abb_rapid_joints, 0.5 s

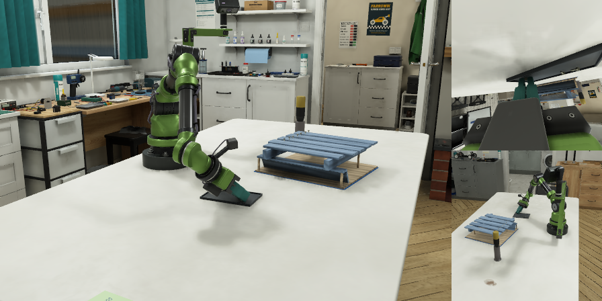R joints 44 55 -12 84 28 93 9, 391 -242 22, 38 67 -64, -87 50 1, 6. Camera 847 -1303 430, -42 88 -24, 90 43 0
MoveAbsJ [43.7,55.0,-11.8,83.7,28.5,93.4,8.8], vmax, fine, tool0;
g_MoveTo 6.1;

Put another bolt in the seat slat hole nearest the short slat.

MoveAbsJ [28.5,42.8,-19.9,91.6,27.5,89.1,33.6], vmax, fine, tool0;
g_MoveTo 0.1;
